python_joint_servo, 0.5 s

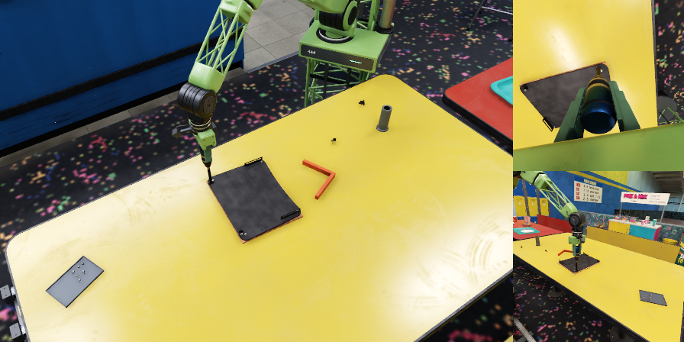R joints 9 50 80 0 49 29, 987 -153 910, 0 0 -100, -62 -79 0, 36. Torso joints 630. Base. Camera 1854 472 1971, -61 -31 -73, -42 91 -3
arm.servo_j([0.163, 0.876, 1.404, -0.001, 0.858, 0.501])
arm.gripper.move(0.036)
torso.move(0.630)
base.move(0.000, 0.000, 0.000)

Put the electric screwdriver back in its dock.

arm.servo_j([0.159, 0.869, 1.426, -0.011, 0.832, 0.512])
arm.gripper.move(0.000)
